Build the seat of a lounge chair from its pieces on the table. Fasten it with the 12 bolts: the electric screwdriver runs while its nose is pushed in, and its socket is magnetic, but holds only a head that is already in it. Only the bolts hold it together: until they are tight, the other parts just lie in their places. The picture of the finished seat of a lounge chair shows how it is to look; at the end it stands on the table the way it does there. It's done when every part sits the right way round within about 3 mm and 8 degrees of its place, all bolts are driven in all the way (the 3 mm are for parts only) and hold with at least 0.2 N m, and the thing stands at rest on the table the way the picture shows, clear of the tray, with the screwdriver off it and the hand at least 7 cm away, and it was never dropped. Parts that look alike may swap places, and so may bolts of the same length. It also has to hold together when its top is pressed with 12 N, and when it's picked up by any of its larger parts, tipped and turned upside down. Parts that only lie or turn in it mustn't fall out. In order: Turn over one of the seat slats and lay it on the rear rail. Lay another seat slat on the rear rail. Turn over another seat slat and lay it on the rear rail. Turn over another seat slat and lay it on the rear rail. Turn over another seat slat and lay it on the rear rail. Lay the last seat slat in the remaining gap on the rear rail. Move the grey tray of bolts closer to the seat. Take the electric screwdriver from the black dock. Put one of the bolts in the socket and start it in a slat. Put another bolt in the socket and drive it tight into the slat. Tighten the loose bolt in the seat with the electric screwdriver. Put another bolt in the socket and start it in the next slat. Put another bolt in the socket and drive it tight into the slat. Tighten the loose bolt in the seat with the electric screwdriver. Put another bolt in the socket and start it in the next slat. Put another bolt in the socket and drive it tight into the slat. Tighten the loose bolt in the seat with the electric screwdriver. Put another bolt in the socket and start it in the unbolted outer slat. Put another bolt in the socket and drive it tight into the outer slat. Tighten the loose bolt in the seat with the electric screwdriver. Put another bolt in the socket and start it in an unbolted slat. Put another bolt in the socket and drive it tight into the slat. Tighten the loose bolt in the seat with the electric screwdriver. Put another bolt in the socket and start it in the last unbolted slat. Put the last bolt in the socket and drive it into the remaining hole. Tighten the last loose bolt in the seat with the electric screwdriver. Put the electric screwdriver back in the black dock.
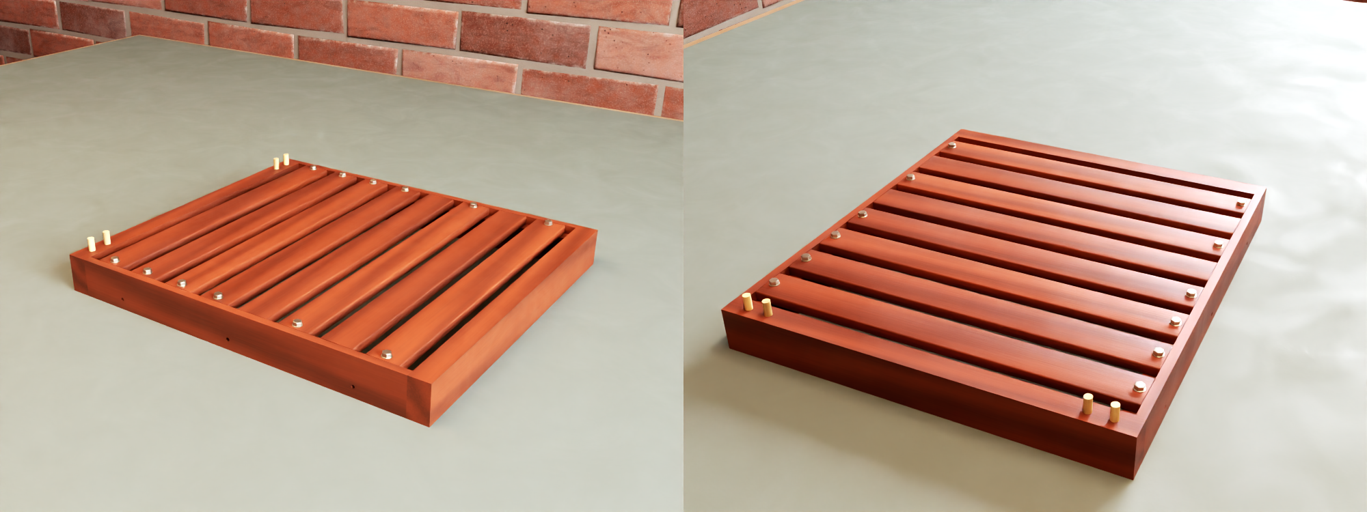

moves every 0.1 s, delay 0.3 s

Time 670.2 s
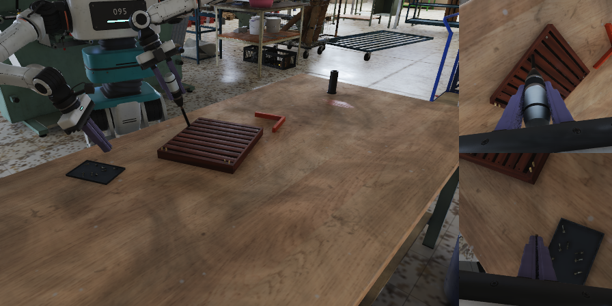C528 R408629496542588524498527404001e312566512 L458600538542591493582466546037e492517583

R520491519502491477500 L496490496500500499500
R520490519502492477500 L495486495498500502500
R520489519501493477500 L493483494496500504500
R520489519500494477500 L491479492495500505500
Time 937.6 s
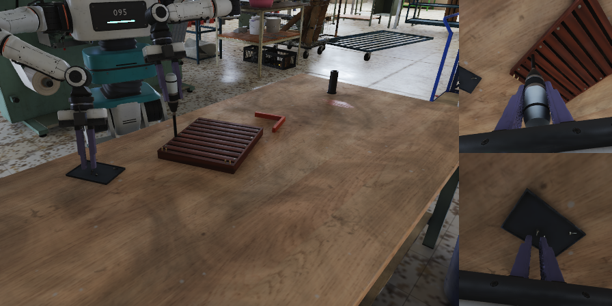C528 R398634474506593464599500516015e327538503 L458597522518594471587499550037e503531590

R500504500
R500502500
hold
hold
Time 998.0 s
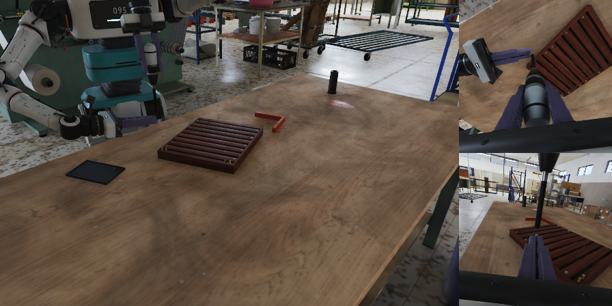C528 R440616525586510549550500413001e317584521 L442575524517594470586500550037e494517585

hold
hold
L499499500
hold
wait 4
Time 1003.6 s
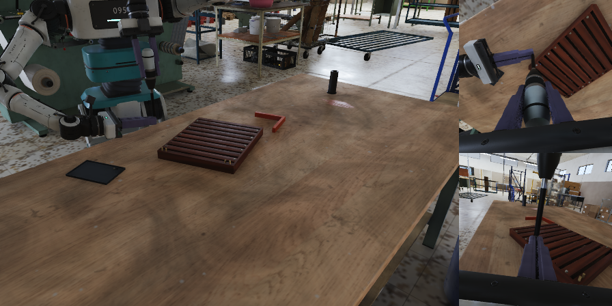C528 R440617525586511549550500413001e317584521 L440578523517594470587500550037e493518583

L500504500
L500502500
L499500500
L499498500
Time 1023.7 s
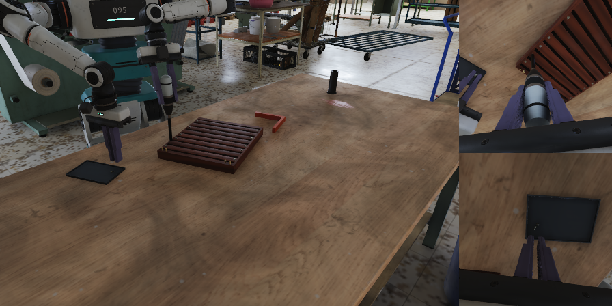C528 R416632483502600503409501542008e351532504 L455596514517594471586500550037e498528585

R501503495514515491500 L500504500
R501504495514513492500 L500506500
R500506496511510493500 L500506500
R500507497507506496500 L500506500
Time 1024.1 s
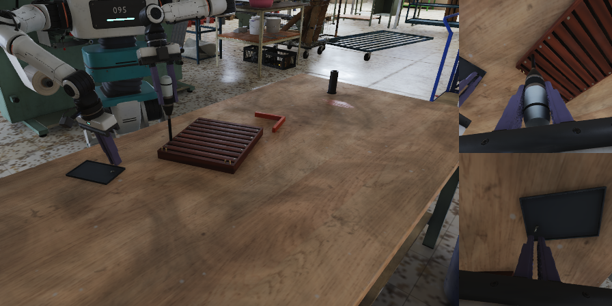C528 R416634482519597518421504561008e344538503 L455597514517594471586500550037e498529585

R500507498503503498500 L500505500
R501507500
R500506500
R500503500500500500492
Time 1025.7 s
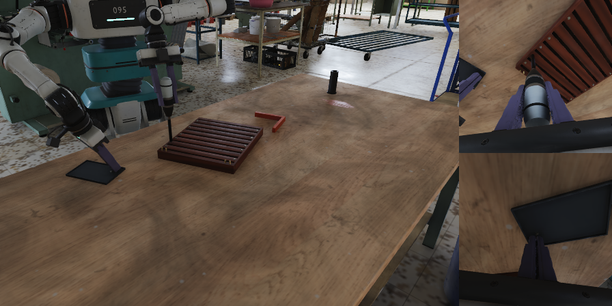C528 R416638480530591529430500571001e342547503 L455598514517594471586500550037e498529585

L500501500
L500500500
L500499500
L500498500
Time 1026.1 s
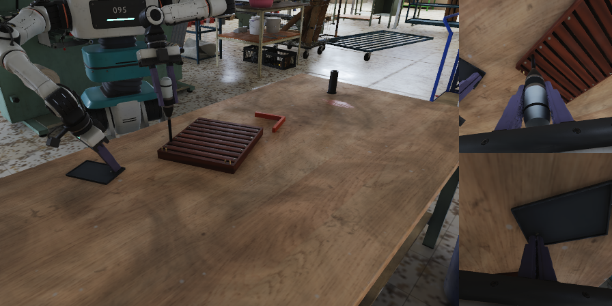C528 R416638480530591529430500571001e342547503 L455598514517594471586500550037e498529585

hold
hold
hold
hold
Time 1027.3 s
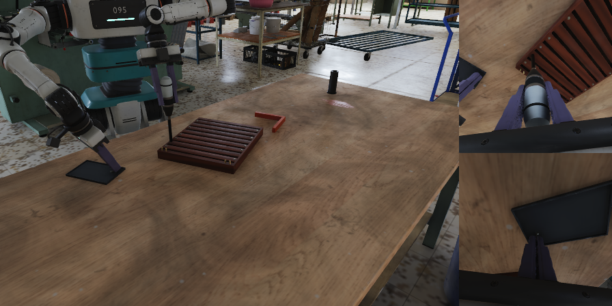C528 R416638480530591529430500571001e342547503 L455598514517594471586500550037e498529585

R495499498
R495499498
R497500498
R499501499500500500514
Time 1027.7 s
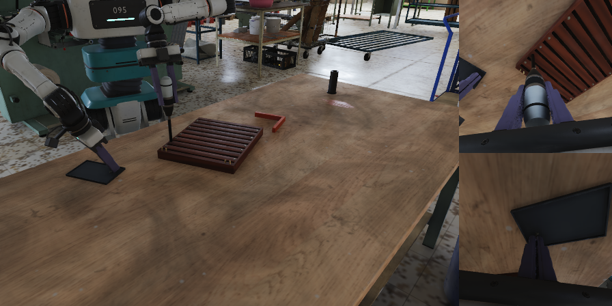C528 R415638480530591529430500571001e341547503 L455598514517594471586500550037e498529585

R500501501500500500506
hold
R500500500
R500500500500500501500
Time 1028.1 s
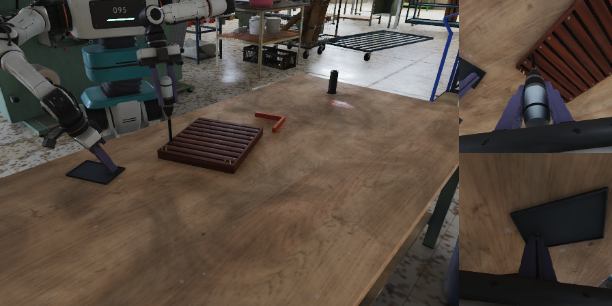C528 R414638479530591529430500571005e340547503 L455598514517594471587500550037e498529585

R500500500498500503500
R500500500495500505500
R500501500492500508500
R500502500489500511500
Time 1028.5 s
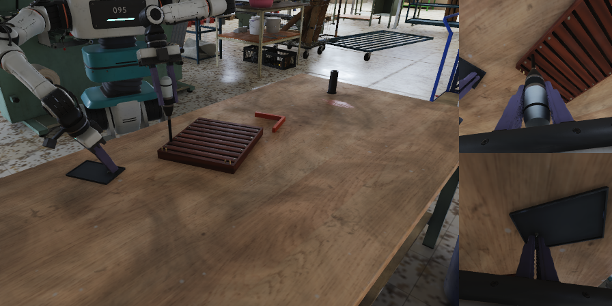C528 R414638479529591529430500571005e341547503 L455598514517594471586500550037e498529585

R500501500488500512500
R499501500488500513500
R499501499489500512500
R500501499490500510500
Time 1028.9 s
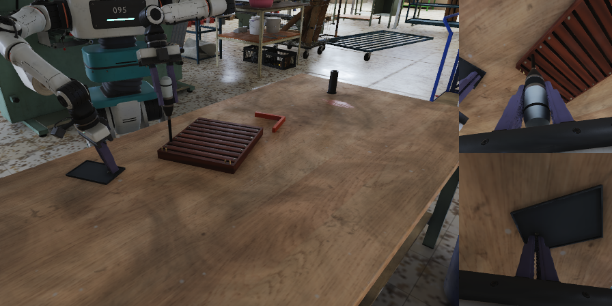C528 R414639479519596518430500571005e344542503 L455598514517594471586500550037e498529585

R499501499494500506500
R498501499e502503500
R497500498
R498500498500500500500
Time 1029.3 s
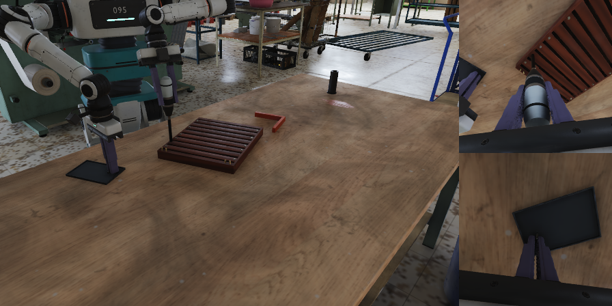C528 R414639479501600500430500571005e352536504 L455598514517594471586500550037e498529585

R498500498
hold
hold
R500500500500500500495
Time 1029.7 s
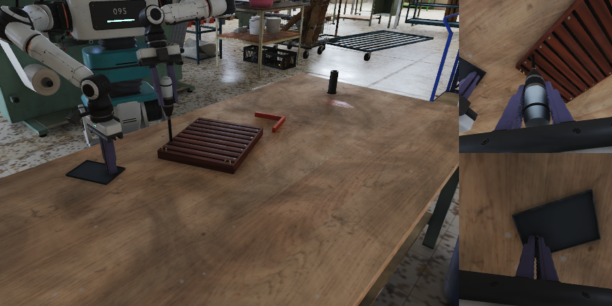C528 R413639478500600500430500572005e352536504 L455598514517594471587500550037e498530585

hold
hold
hold
hold
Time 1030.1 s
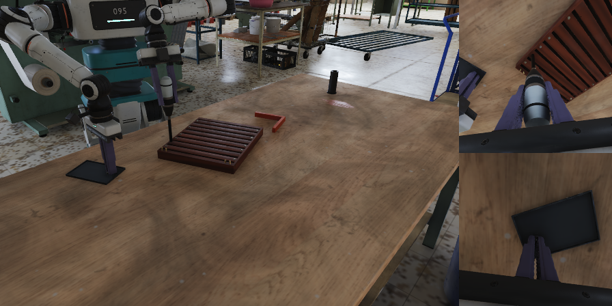C528 R413640478500600500430500572005e352536504 L455598514517594471586500550037e498530585

hold
hold
hold
hold
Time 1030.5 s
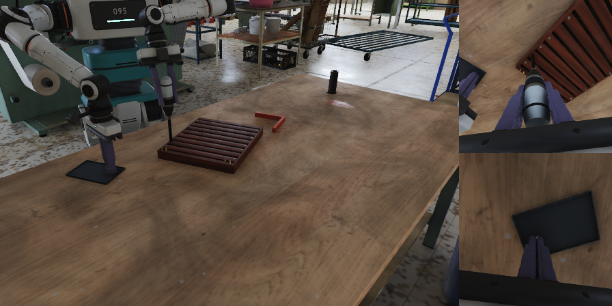C528 R413640478500600500430500572001e352536504 L455598514517594471586500550037e498530585

hold
hold
hold
hold
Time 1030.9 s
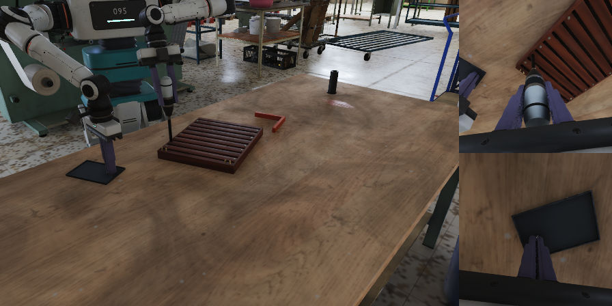C528 R413640478500600500430500572001e352536504 L455598514517594471587500550037e498530585

hold
hold
hold
hold
hold
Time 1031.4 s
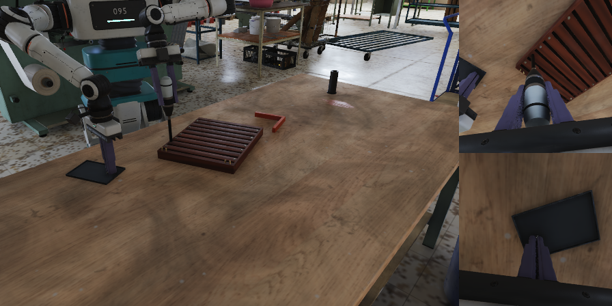C528 R413640478500600500430500571001e352536504 L455598514517594471587500550037e498530585

hold
hold
hold
hold
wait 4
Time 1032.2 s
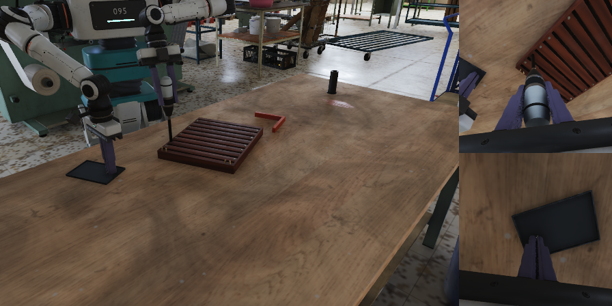C528 R413640478500600500430500571001e352536504 L455598514517594471587500550037e498530585

hold
hold
hold
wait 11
R500499500 L499499500499500499500
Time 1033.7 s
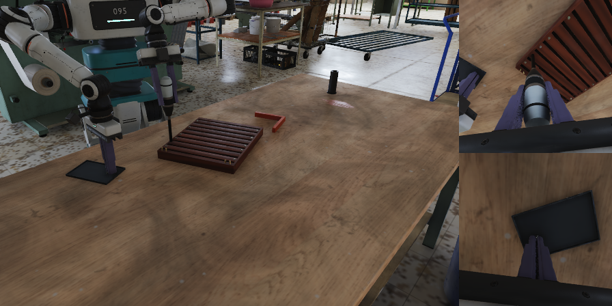C528 R413640478500600500430500571001e352536504 L455598514517594471587500550037e498530585

R500497500
R500493500500498500500 L498499501499500498500
R501490502501496498500 L497499501498500497500
R502488505502492496500 L495499502498500496500
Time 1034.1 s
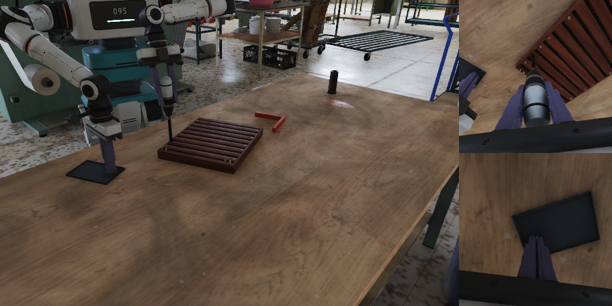C528 R413639478500600500430500571001e352536504 L455598514518594471586499550037e497529585

R504488508503487494500 L494499502497500495500
R506489510503481491500 L492500503497500493500
R508491513503476487500 L491500503497500492500
R508494516503473485500 L490501503496500491500
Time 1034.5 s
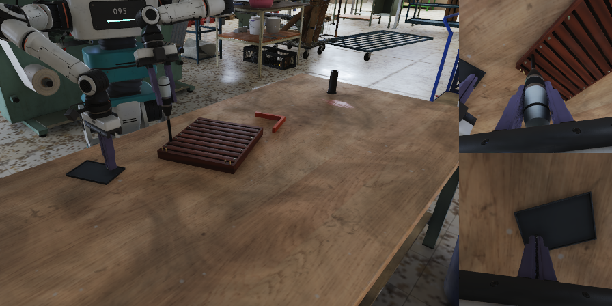C528 R413636479503600501425501567001e349534503 L453597515521593469586497550037e496529584

R508495517502471484500 L489501504496500491500
R509495517500470482500 L489501504496500491500
R509495517499471481500 L489502504496500491500
R508494517498472481500 L490502503496500491500
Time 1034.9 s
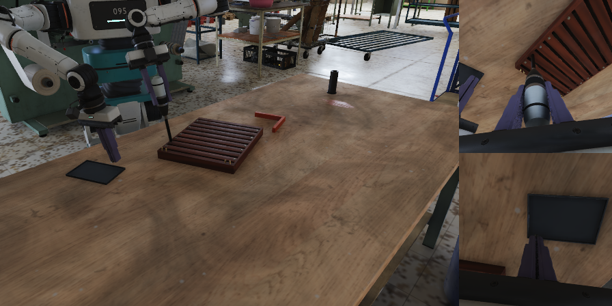C528 R416632484518598509408514538001e340536502 L449598516532588465586489551037e491527579

R508494517496472480500 L491501502497500492500
R508494517494473479500 L492500502497500493500
R509493516493474478500 L493499502497500494500
R508493516492475477500 L494496502498501496500
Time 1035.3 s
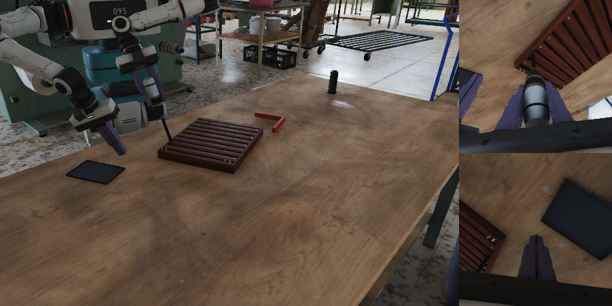C528 R420629492538590520408539496001e329542503 L444598518544581461583480552037e482526573

R508493517490476476500 L495493502499501498500
R508494517489477476500 L497493502
R508493517488479476500 L498492502
R508493516487480475500 L499489503501500501500
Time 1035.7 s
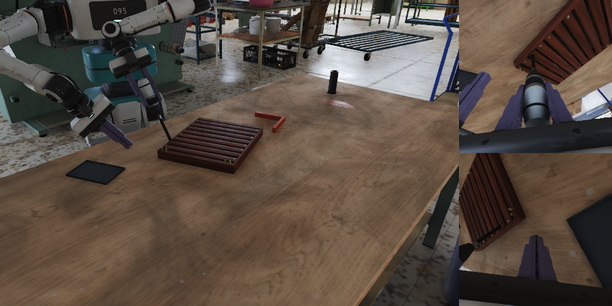C528 R423627499556577530435563459001e320551506 L441598519551575458581474552037e475526570

R507492516486482474500 L499485503502500504500
R507492516485483473500 L500482503502500506500
R507492517484485473500 L501481504503500508500
R508492517483486473500 L502479504503500509500
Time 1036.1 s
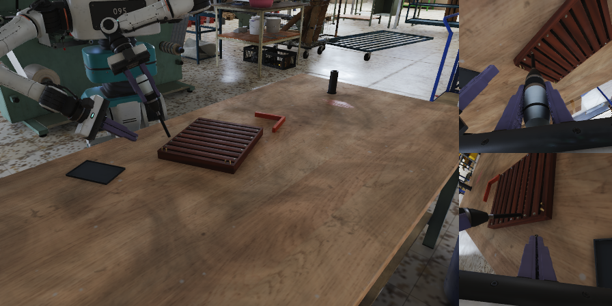C528 R427624506570560539478570432001e315561509 L440595520550576458582474552037e475524571

R507491516482488472500 L502478504503500510500
R507492515482490473500 L502479504504500510500
R507492516483492474500 L502481504504500509500
R509493516485493476500e506521512 L503483504503499509500
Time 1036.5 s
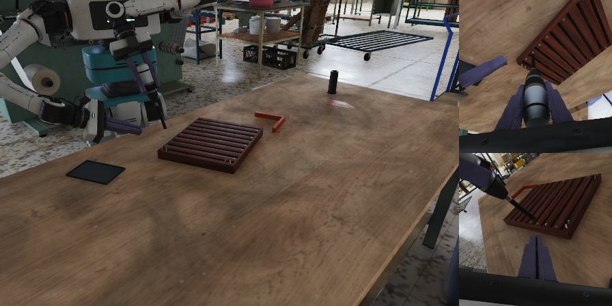C528 R430620513580539545521551417001e311572515 L441587521541583461584482551037e482520575

R511496515487495481500 L502485504503499509500
R513498513490497486500 L502488503503500507500
R513499511494498491500 L501491503503500505500
R510499508 L501494502502500504500
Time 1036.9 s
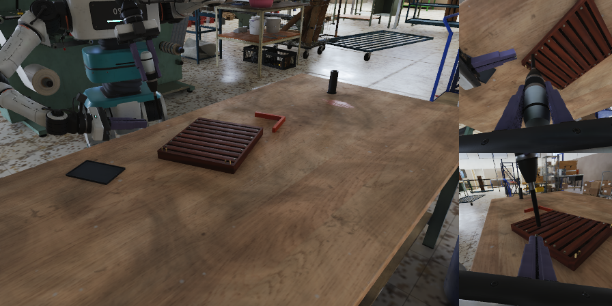C528 R433617520586518548546516413001e312583521 L442579523528590466586492550037e489519581

R507500505499500499500 L501496501501500503500
R505500504 L500498501500500502500
hold
L500500501
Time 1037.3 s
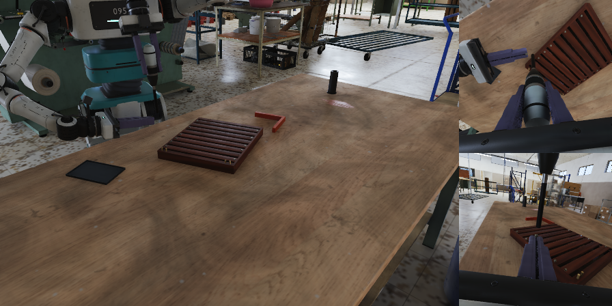C528 R438616524586510550550501413001e316588524 L442575524519593470587498550037e493519584

hold
hold
L500499500
hold
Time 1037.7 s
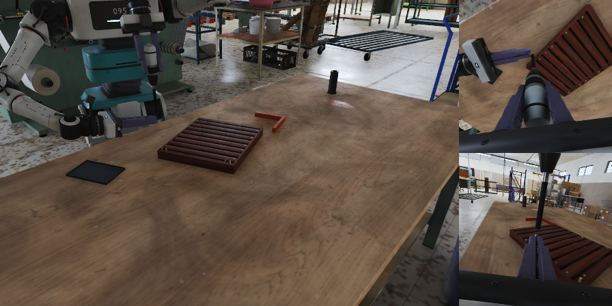C528 R440616525586510550550500413001e317588524 L442575524518594470587500550037e494519584

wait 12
R500500500
hold
hold
hold
hold
hold
hold
hold
L499499500
L498500499
L496502499
L495504499
L495504498
L497504499
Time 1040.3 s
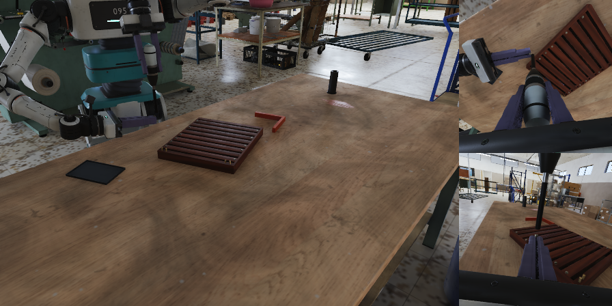C528 R440616525586510550550500413001e317588524 L442575524518594470587500550037e494519584

L499504500
L500505501
L500506501
L500507500
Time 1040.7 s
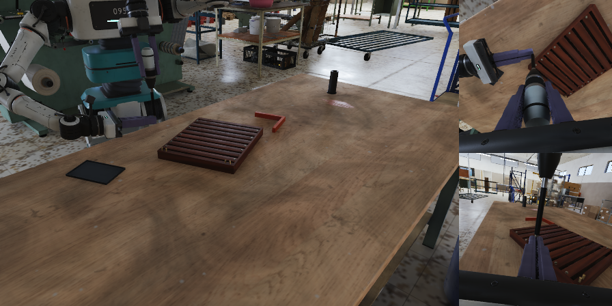C528 R440616525586510550550500413001e317588524 L440577523518594470586500550037e492520583

L500506500
hold
hold
L499501501
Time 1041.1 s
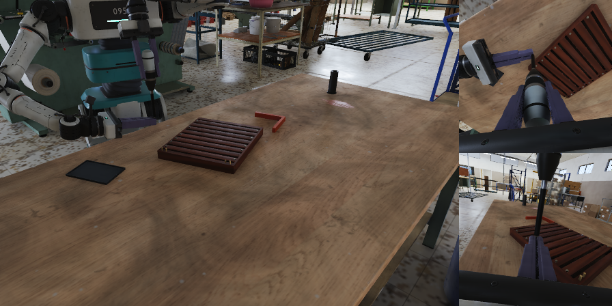C528 R440617525586511549550500413001e317588524 L440579523518594470587500550037e493521583

L500500501
L500499501
L500498500501500501500
R500498500
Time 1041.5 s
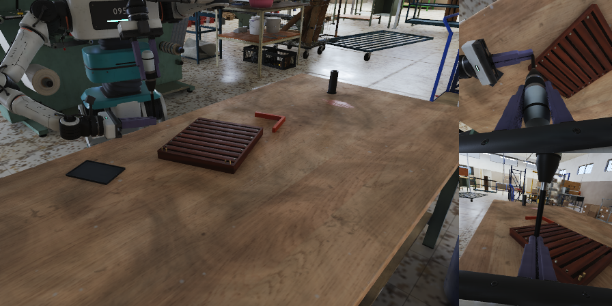C528 R440617525586511549550500413001e316588524 L440579523518594470586500550037e492521582

hold
hold
hold
hold
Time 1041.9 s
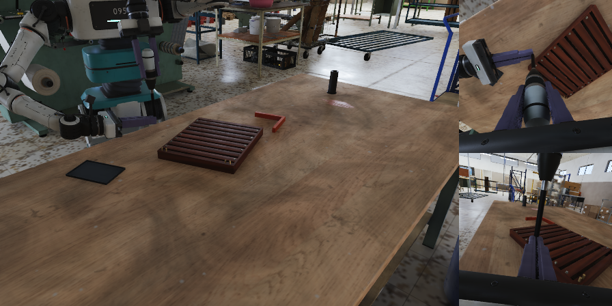C528 R440616525586511550550500413001e317588524 L441578523518594470586500550037e492521582

hold
hold
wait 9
R500499500500500499522
hold
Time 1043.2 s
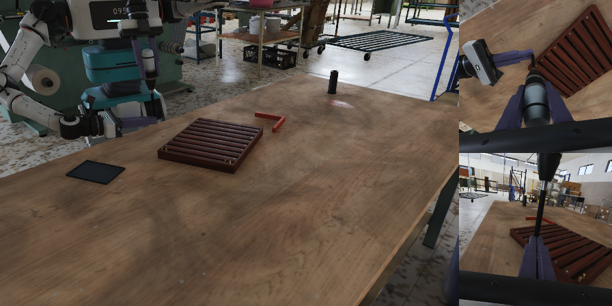C528 R440616525586511550550500413001e317588524 L440578523518594470586500550037e492521582

hold
hold
hold
hold
R498502500 L500497500
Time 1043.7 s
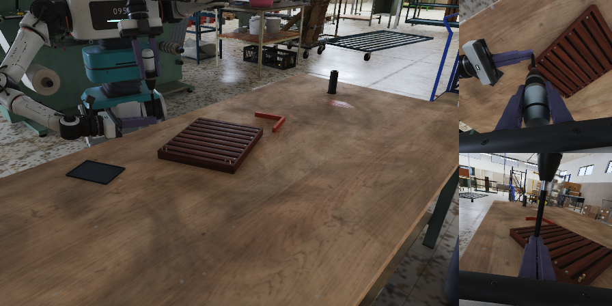C528 R440616525586510550550500413011e317588524 L440578523518594470586500550037e492521583

R496501498 L500495500
R491500496499500501500 L502492499
R486498494497500502500 L505490498
R481496493494499503529 L511491495
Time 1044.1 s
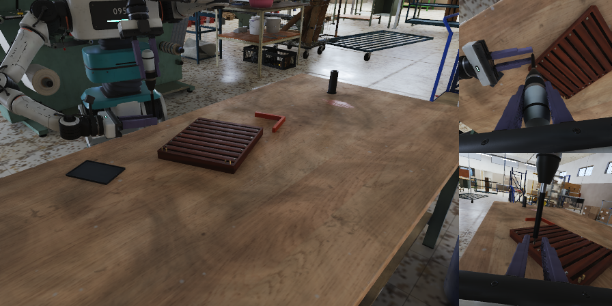C528 R439616525586510550550500413022e317588524 L440579523517594471586500550037e493521582

R476495492490498504500 L519493491
R472493492485497506500 L528497486
R470492493481496508500 L536501483
R469491494478495509500 L542504481
